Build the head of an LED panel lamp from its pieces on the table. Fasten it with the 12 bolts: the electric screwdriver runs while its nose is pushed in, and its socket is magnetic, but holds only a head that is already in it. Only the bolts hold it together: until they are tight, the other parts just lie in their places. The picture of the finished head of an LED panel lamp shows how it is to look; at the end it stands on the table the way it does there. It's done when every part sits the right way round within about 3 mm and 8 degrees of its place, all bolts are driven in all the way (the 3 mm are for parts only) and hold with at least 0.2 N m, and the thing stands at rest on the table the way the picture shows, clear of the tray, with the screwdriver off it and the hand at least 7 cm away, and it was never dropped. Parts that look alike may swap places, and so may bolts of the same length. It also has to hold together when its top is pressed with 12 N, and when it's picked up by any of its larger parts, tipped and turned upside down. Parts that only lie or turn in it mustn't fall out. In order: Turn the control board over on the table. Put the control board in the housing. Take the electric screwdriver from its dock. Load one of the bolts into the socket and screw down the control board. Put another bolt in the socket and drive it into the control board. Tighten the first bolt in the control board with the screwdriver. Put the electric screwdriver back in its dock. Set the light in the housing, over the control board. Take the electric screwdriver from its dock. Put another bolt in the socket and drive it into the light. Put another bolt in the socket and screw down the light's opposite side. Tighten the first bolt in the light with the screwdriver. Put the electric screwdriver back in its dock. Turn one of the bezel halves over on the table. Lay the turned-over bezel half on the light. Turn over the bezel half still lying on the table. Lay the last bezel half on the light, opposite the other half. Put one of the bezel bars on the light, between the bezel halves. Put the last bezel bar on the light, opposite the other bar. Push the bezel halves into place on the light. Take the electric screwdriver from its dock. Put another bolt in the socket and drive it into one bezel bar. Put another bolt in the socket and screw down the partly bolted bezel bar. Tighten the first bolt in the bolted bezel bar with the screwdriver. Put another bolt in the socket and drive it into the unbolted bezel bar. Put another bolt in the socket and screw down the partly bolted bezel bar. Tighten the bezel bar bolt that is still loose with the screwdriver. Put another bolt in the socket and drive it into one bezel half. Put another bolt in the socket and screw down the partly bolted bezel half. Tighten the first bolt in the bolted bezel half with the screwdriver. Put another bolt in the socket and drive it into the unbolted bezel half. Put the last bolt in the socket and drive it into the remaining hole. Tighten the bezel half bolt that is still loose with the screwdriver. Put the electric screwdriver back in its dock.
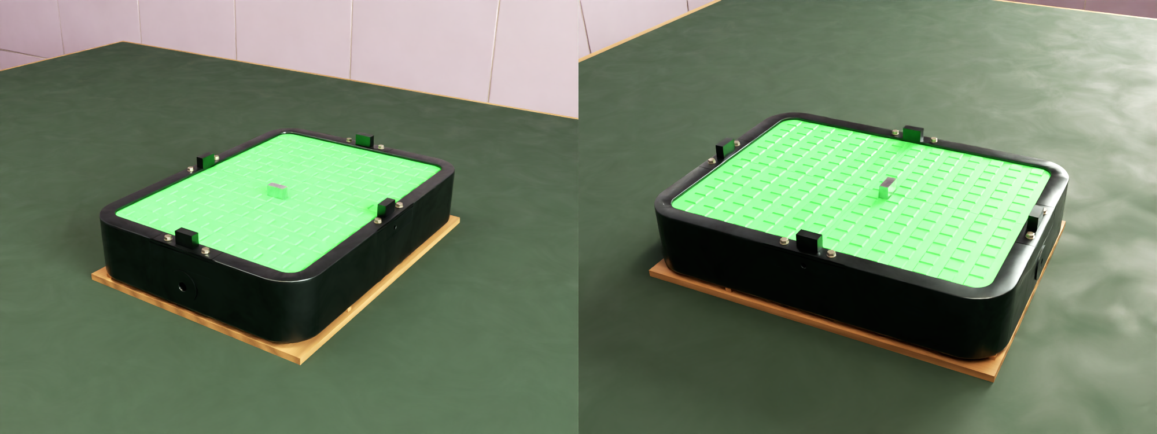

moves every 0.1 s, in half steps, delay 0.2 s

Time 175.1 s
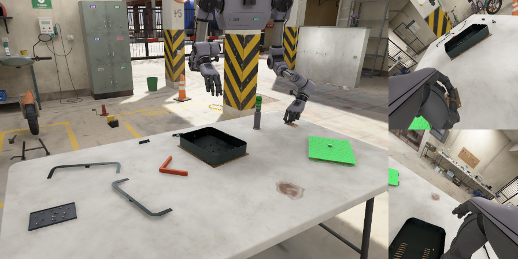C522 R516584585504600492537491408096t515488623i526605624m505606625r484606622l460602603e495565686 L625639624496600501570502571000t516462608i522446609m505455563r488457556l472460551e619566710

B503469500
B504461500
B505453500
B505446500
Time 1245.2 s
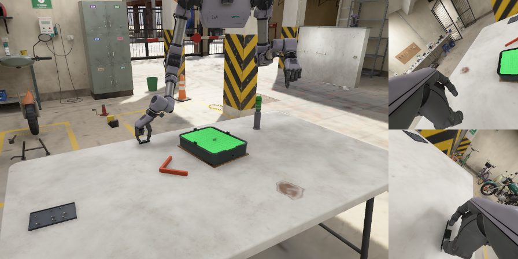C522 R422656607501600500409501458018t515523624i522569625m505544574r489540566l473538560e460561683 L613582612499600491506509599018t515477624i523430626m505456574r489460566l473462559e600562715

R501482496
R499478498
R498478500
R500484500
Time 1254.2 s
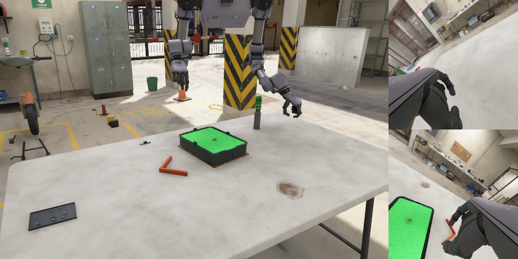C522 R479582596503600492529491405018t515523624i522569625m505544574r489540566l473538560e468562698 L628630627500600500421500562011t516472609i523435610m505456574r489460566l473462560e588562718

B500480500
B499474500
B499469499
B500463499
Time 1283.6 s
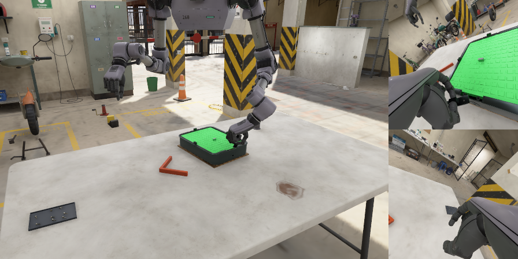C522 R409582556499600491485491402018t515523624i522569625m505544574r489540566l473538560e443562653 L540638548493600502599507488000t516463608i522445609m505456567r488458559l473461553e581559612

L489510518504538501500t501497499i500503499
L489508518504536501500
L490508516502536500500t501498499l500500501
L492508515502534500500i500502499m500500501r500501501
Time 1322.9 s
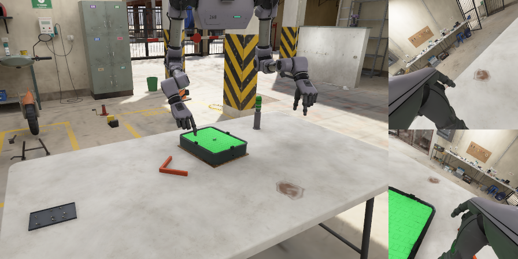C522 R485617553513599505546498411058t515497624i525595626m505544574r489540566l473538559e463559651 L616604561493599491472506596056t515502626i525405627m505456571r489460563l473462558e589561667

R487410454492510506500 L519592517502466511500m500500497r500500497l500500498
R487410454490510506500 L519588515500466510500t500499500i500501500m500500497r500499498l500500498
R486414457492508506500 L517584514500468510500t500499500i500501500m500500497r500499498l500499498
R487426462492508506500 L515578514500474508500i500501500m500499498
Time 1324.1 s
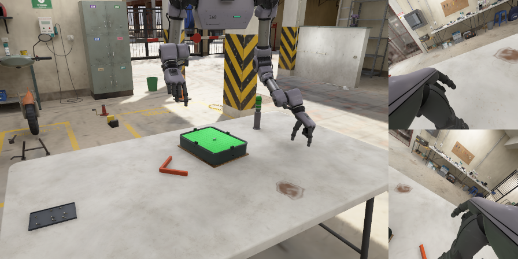C522 R479581534503600492534492406058t515497624i525595626m505544574r489540566l473538559e462562635 L623640567482597486433499574050t515497626i525408627m505455564r488458557l472460552e588562662

hold
B499498500
B495493500
B489484500
B482475500
B476467500
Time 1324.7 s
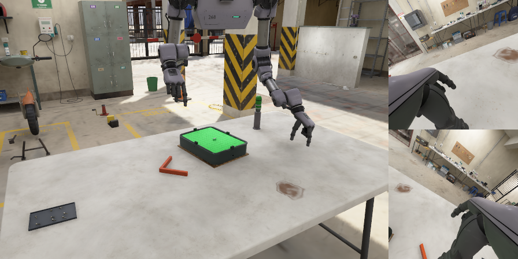C522 R476581535503600492534492406058t515497624i525595626m505544574r489540566l473538559e458562637 L620640569483597486433499574050t515497626i525408627m505455564r488458557l472460552e585562664

B471460500
L500500500500498500500 B466453500
L496502501 B463449500
B461446500
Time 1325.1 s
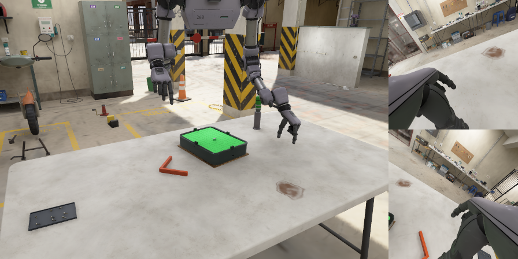C522 R458581544503600492534492406058t515497624i525595626m505544574r489540566l473538559e440562646 L601640577483597486433499574050t515497626i525408627m505455564r488458557l472460552e566562673

B461446500
B461446500
B462447500
B463449500
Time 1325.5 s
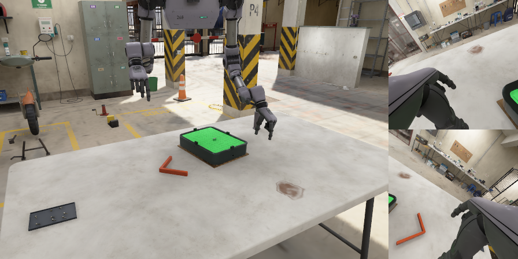C522 R432581557503600492534492406058t515497624i525595626m505544574r489540566l473538559e414562658 L575640590482597486432498574050t515497626i525408627m505455564r488458557l472460552e541562685

B467454500
B471460500
B476467501
B482474500
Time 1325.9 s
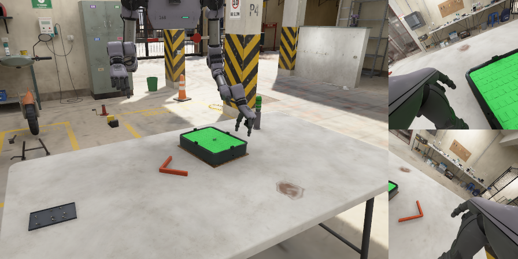C522 R409581567503600492534492406058t515497624i525595626m505544574r489540566l473538559e392562669 L553640601482597486432498573050t515497626i525408627m505455564r488458557l472460552e518562696

B489484500
B494492500
hold
hold
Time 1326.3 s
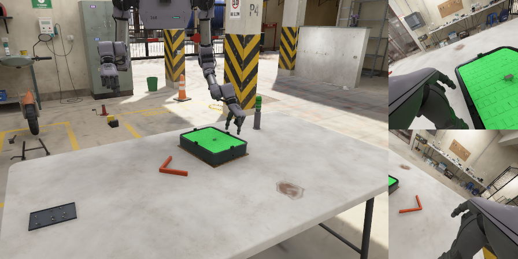C522 R400581571503600492534492407058t515497624i525595626m505544574r489540566l473538559e383562673 L544640605483597486432499573050t515497626i525408627m505455564r488458557l472460552e509562700

hold
hold
hold
hold
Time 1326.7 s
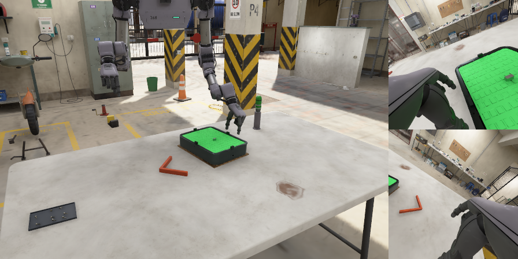C522 R401581571503600492534492407058t515497624i525595626m505544574r489540566l473538559e383562673 L544640605483597486432499573050t515497626i525408627m505455564r488458557l472460552e510562700

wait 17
Lm500500501
Lt500505499i501495499m500501504r500501503l500501502
Lt500512498i501490498m500500506r500502506l500501505
Lt500514497i501488498m500500506r500502507
Lm500500506r500501505l500501504
Lm500501504r500500503l500501503
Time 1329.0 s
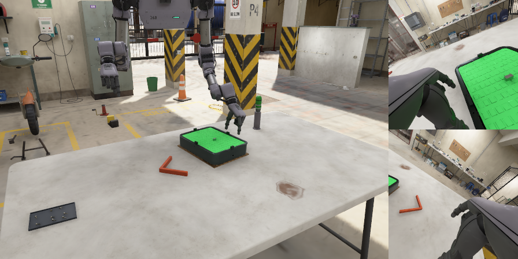C522 R401581571503600492534492407058t515497624i525595626m505544574r489540566l473538559e383562673 L544640605483597486432499573062t515506625i525401626m505456569r489459562l473461556e509562700

hold
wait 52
Lt500493501i500505501
Lt500490501i499508501
Lt500491501i499507501
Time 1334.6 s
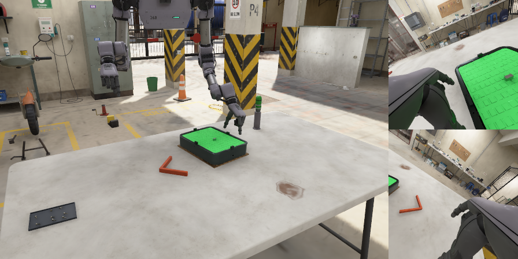C522 R401581571503600492534492407058t515497624i525595626m505544574r489540566l473538559e383562673 L544640605483597486432499573071t515512623i526395625m505457574r489460566l473462560e509562700

Li500505500
Lt500496501
Lt500492501i500507501m500500498r500500498l500500498
Lt500492501i500507501m500500497r500500497
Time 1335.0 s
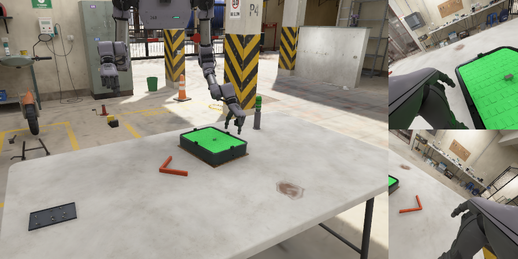C522 R401581571503600492534492407058t515497624i525595626m505544574r489540566l473538559e383562673 L544640605483597486432499573056t515501624i525405626m505457574r489460566l473462560e509562700

Lt500502500i500500499m500500501r500500501l500500501
Li500497499m500500502r500500502
Lt500505499l500500501
hold
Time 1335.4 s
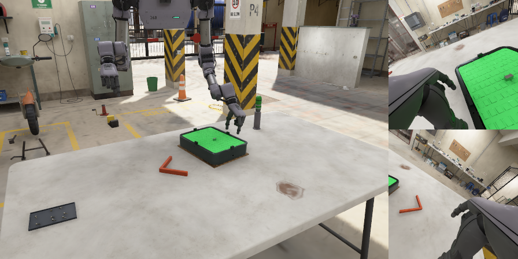C522 R401581571503600492534492407058t515497624i525595626m505544574r489540566l473538559e383562673 L544640605483597486432499573049t515497625i524409626m505457573r489460565l473462559e509562700

Li500499500
hold
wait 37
L498506500
L496512499
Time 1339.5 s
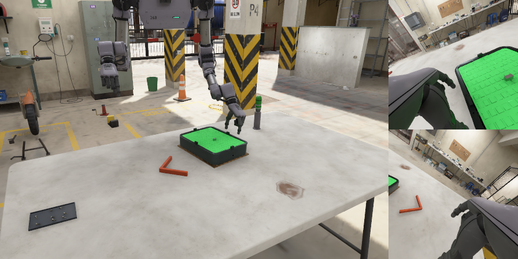C522 R401581571503600492534492407058t515497624i525595626m505544574r489540566l473538559e383562673 L544640605483597486432499573054t515500624i525407626m505457574r489460566l473462559e509562700

L495520497500498498500
L493522496
L491518496
L494510499
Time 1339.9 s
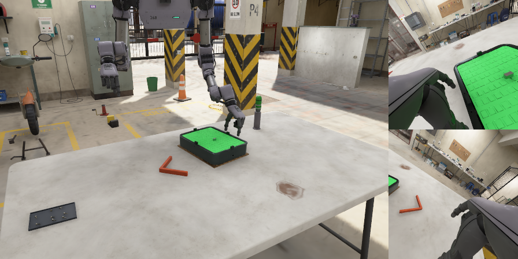C522 R401581571503600492534492407058t515497624i525595626m505544574r489540566l473538559e383562673 L543644604483598486432499573054t515500624i525407626m505457574r489460566l473462559e508562698

L496502499
L494500499
L492500498
L494500499
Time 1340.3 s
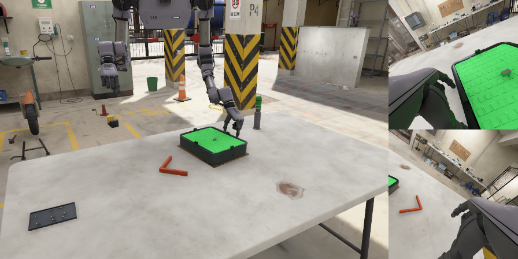C522 R401581571503600492534492407058t515497624i525595626m505544574r489540566l473538559e383562673 L542645604484598486432499573054t515500624i525407626m505457574r489460566l473462559e507562697

L494500499
L495500497
L495500497
L497498497
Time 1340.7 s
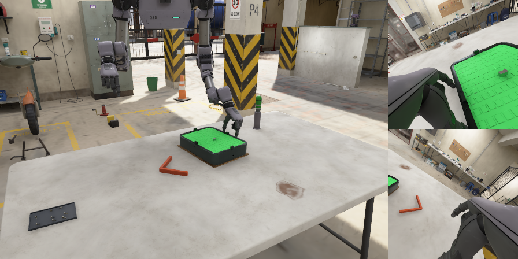C522 R401581572503600492534492407058t515497624i525595626m505544574r489540566l473538559e383562673 L541645604484598486432499573054t515500624i525407626m505457574r489460566l473462559e506562697

hold
hold
hold
hold
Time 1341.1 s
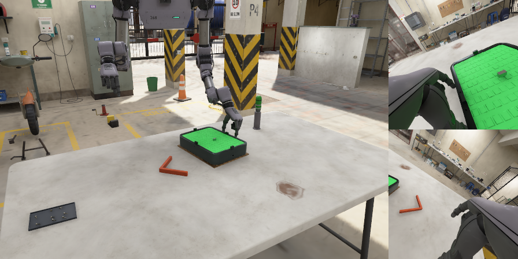C522 R401581571503600492534492407058t515497624i525595626m505544574r489540566l473538559e383562673 L540645603484598486431499573054t515500624i525407626m505457574r489460566l473462559e506562697

hold
Lt500501500
hold
L500500500t500504500i500497500
L503500503
L505492503i500497500
L507482504i500499500
L505474503t500499500i500501500
L503470505
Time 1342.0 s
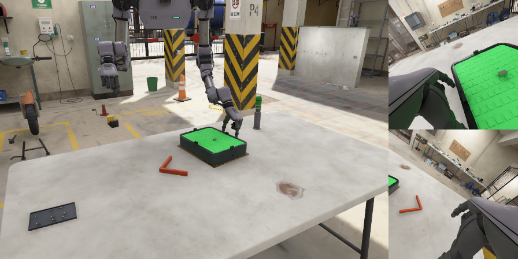C522 R401581571503600492534492407058t515497624i525595626m505544574r489540566l473538559e383562673 L541644604483598486432499573060t515504624i525403626m505457574r489460566l473462559e507562698

L501478502
hold
hold
hold
